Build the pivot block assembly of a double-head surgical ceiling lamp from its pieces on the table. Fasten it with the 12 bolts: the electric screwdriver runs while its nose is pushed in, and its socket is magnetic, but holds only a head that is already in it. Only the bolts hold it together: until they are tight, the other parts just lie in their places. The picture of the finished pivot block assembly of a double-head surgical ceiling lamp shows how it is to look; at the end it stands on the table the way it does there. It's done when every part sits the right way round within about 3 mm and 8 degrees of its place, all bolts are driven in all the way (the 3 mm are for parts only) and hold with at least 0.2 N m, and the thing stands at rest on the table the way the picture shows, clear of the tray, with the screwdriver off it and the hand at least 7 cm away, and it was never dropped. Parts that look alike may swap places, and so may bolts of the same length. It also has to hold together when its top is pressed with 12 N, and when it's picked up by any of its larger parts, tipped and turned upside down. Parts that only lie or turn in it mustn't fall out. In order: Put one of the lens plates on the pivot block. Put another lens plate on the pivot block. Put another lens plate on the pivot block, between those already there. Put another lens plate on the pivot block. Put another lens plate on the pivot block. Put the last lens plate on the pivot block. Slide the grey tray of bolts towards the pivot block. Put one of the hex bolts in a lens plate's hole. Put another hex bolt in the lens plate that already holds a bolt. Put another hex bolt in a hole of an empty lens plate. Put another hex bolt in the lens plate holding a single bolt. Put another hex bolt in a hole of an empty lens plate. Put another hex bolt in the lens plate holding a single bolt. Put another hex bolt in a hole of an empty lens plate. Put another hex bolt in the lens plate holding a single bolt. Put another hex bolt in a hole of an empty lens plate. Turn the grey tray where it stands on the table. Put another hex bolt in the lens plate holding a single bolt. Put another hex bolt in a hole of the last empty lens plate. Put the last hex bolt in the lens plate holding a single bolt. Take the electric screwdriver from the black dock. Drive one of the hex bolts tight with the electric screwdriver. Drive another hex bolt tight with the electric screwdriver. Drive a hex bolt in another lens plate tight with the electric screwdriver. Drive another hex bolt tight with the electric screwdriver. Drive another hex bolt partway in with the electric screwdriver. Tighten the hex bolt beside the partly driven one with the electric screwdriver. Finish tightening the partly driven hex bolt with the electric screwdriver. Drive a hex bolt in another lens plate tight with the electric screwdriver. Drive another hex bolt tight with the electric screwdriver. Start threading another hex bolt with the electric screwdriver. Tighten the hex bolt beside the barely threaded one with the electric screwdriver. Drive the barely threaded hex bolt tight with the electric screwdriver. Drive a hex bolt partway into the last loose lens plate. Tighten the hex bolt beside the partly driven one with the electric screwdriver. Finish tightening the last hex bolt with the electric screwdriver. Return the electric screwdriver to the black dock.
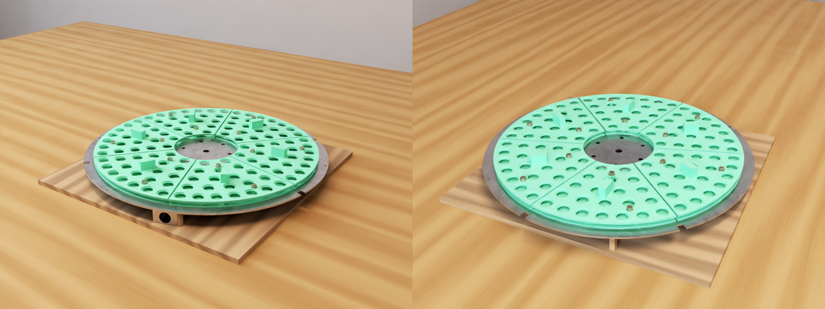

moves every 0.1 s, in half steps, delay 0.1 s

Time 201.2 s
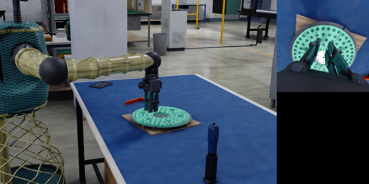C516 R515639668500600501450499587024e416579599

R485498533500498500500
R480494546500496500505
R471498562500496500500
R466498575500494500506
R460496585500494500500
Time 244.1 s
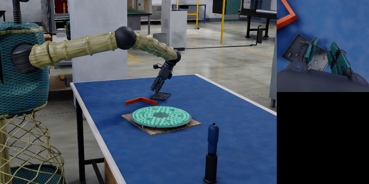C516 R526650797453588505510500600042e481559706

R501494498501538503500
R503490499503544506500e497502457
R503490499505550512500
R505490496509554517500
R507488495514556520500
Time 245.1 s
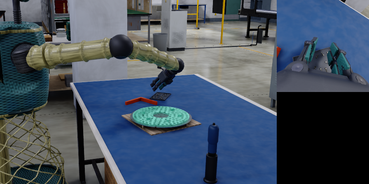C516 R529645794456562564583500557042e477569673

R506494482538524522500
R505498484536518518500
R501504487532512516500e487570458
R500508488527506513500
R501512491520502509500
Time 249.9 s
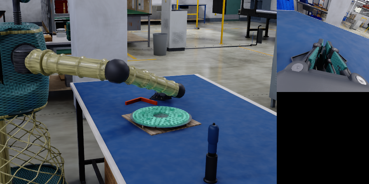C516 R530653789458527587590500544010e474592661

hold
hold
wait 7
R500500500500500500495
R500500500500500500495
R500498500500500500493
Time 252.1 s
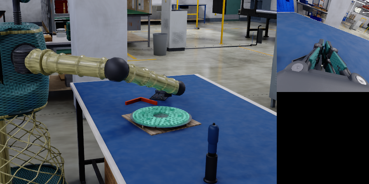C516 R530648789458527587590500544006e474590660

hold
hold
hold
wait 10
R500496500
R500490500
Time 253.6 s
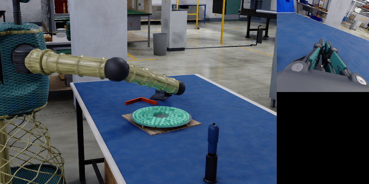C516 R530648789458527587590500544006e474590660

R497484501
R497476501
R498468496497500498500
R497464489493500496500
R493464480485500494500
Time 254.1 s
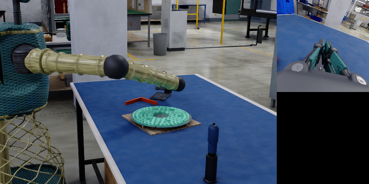C516 R530642787459529586590500543006e473585658

R490464469476500489500
R487468455468498484500e478430471
R482474443461494480500
R480482435456490477500
R480490431452484475500
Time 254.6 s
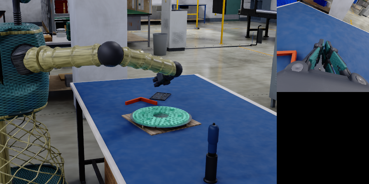C516 R526635774463559572589499546006e466565651

R479496432453474473500e483422506
R479498437456468472500
R480500438459462472500
R478498441463454472500
R477500443469450470500e489456507
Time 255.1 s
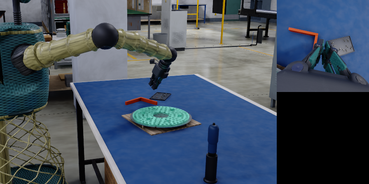C516 R520634757468588534571498571006e462547652

R477504443472448468500
R476506438477446468500
R475504435480446467500e469478466
R476504430486446469500
R477504424492444474500
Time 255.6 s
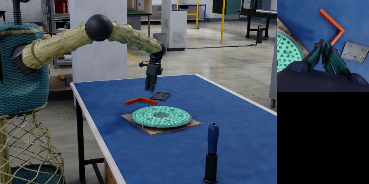C516 R514635740488599505529499596006e454541644

R480504419495442481500e452520426
R483502418497440485500
R486502420499440490500
R487504423498442496500e456544433
R491510432498450499500
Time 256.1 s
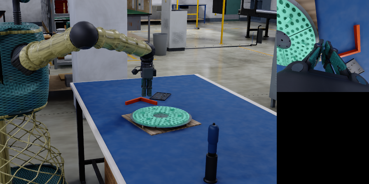C516 R510636718500600501474499597006e440549624

R494516443499458502500
R495518456499468502500
R496520470498478499500
R498522483498486499500
R500522493
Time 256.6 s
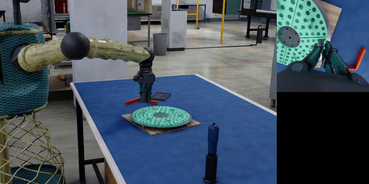C516 R509641707500600500449500586006e435557616

R498520499
R497514501500500500500
R500508500
R500504500
R499502502
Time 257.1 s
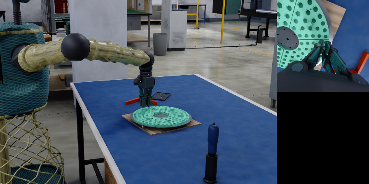C516 R509645707500600500449500586006e435557616

hold
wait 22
R498502499
R498504499
R497506501
R499504502
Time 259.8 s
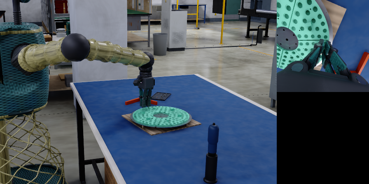C516 R509646706500600500449500586006e435558616

R499504502
R500504500
R500504500
R499504502
R497504501
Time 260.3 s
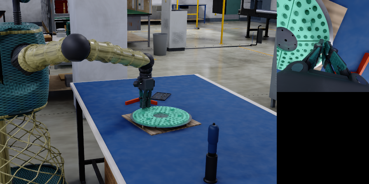C516 R509648706500600500449500586006e436558616

R497504501
R499504502
hold
R500500500
hold
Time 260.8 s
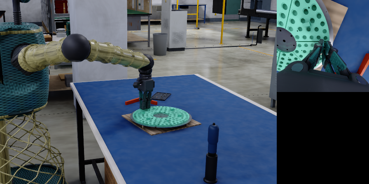C516 R508649707500600500449500586006e436558616

hold
hold
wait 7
R499498502500500500514
R499498502500500500507
hold
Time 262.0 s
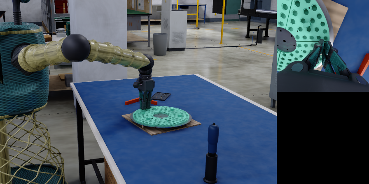C516 R508649706500600500449500586021e436558616

hold
hold
R499496502e498508496
R499490502
R498484499
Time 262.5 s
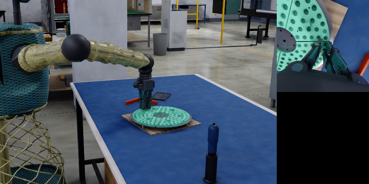C516 R508648707500600500449500586013e435559616

R500478500500500500513
R499476502
R499478502500500500521
R499480502
R500484500
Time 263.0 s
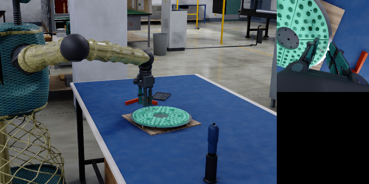C516 R508643706500600501449500586034e434558615

R500490500
R499494502
hold
hold
hold
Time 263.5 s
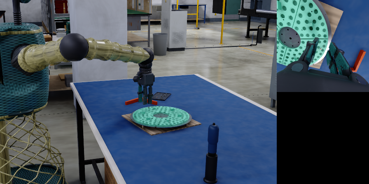C516 R508641706500600501449499586034e434557615

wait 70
R500498500
hold
hold
R499496502
R500494507500502500500
R503494515499506502500
R506494529497512505500
R510494543496520507504
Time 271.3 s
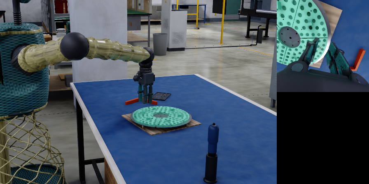C516 R509640708499600500451499587034e437554619

R513496558495528509500e550464561
R517494570496534511500
R523496585495540516500
R529496598497544517500e569468605
R531494606499548518500
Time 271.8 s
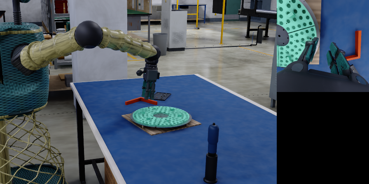C516 R514639727487599498481500598038e453544641

R532494604501550519500e560490600
R535494603502552520500
R536496602502552520505e548508585
R534496601506552517500
R532500597509550517500
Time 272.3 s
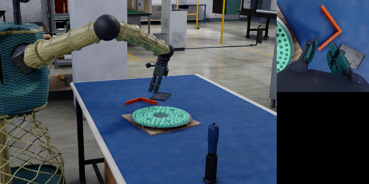C516 R523637755469595508528501596044e467543667

R529506586508544514500
R529514574509538512500e524528542
R524520558508532509500
R519526543508526507503
R513530530505518503503
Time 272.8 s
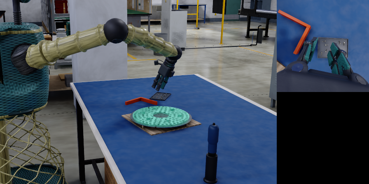C516 R531641776464590526560501580043e474549679

R508532518503512502497
R505530507e507522500
R502526501
R500520500
R499512502501500498505
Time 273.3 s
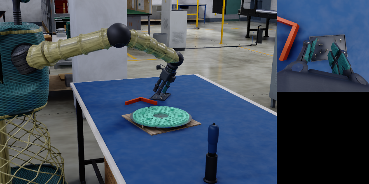C516 R532649779464588531566500576047e476554681

R499506502
R498502499500500500514
hold
R500500500
R500500500500500500483
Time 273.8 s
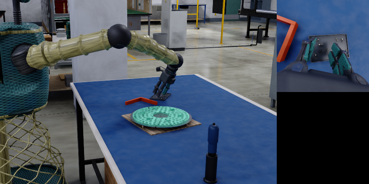C516 R532650779465588531566500575056e476554681

hold
hold
hold
hold
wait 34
R499500502500500500469
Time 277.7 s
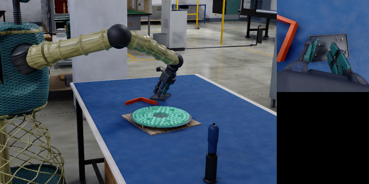C516 R532650779465588531566500575041e476554681

hold
R499502502
R499504502
R499504502
R499506502
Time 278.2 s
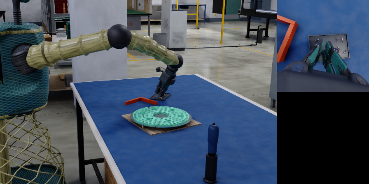C516 R532651780464588531566500575010e476555681

R499506502
R500506500
R500508500
R500508500
R499508502
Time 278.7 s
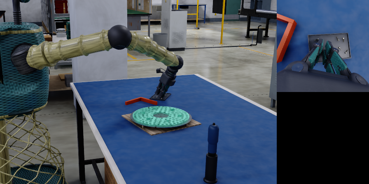C516 R533653780464588531566500575010e476556682

hold
R500504500
R500504500
R500500500
hold
hold
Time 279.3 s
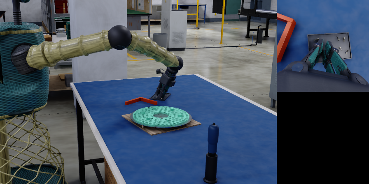C516 R533654780464588531566500575010e477556682

hold
hold
hold
hold
R499500502500500500496
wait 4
R498498499
R498494499
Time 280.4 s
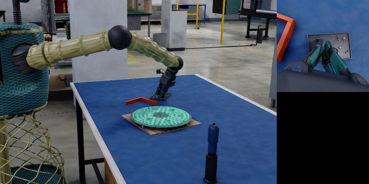C516 R532654780464588531566500575006e476556682

R500490500
R499488502
R499490502
R500490500
hold
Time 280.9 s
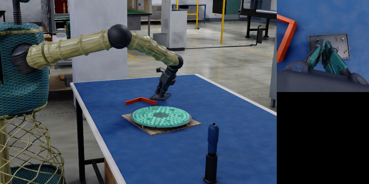C516 R533651780464588531566500575006e476554682

hold
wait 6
R498498503
R492498509
R487500518
R480500530
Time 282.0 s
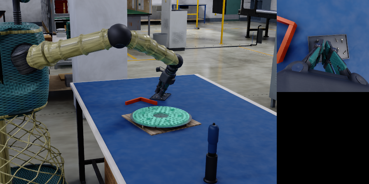C516 R531651781464588531566500575006e476554682

R477500535
R480500535e503498515
R482500527500498500500
R488504516
R495506509
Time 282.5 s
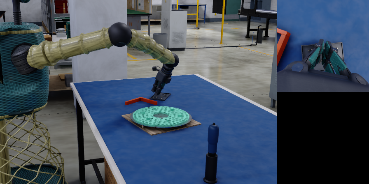C516 R527652789464588531565500576006e477553686

R498508503
R499508502
R500506500
R500504500
R500504500
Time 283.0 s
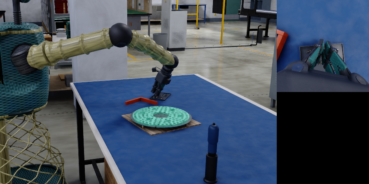C516 R526653789464588531565500576006e477554687

R499502502501500498505
hold
R498500499
hold
R500498500
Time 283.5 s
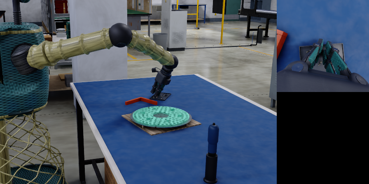C516 R526654789465588531565499576012e477554687

R499494502
R499492502
hold
R500496500
R500494500
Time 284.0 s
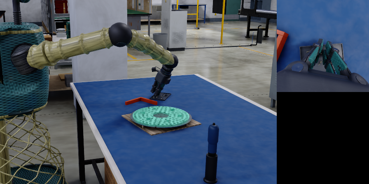C516 R526653789465588531565499576012e477553687

R499492502501500503500
R499492502505500507500
R501492498513500514514
R503492495519500523500e510552475
R506492494524500530520
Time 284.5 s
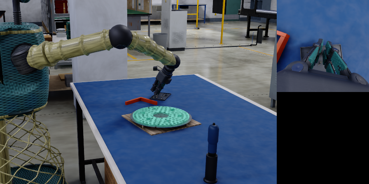C516 R527650789456581538565500576028e478559684

R507494495532500537500
R507496495536500542507
R509498492537500544500e511600493
R508500491536500542500
R507504492531502534503
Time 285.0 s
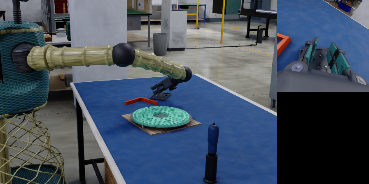C516 R529649787432546558565500576039e481581682

R504504498523500527500
R503498499517500519500
R500500500509500512500
hold
hold
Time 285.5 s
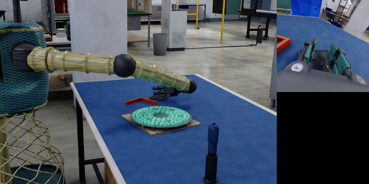C516 R530650786427527563565500576042e482590683

R499498502502500501500
hold
hold
hold
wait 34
R499500502500500500468
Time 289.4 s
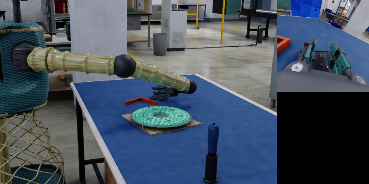C516 R530650786427526563565500576042e482591684

R499502502
R499504502498502499500
R501504503
R499504502
R499506502
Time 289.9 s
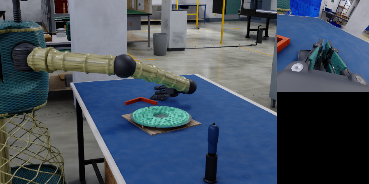C516 R530651787427527563566500575009e482591684

R500506500
R500506500
R499508502
R499508502
R500506500
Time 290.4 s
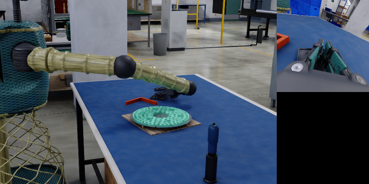C516 R530653787427527563566500575009e482592684

R500504500
R499504502
R499500502
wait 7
R497500501500500500495
R497500501500500500495
